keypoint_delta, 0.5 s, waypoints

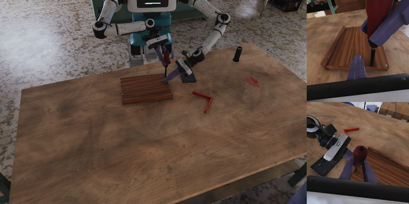R 86 784 1139, 41 70 -59, -82 0 -57, 29. L 80 888 1095, -80 52 -29, -34 0 94, 0. Base. Camera 1693, 0 70 71, 100 0 0

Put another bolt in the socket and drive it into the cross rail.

R500505499476502484522502516 L500501499499500505502500497 B500500500
